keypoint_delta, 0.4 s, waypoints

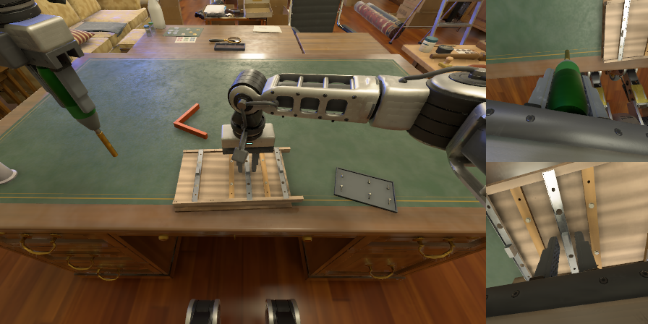R 10 402 322, 0 100 0, -100 0 -5, 24. L -287 197 300, 0 100 0, 95 0 -31, 38. Base. Head 0 50. Camera 459, 0 77 64, 100 0 0

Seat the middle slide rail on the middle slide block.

R501506500 L500499500465500511536499488 E500500
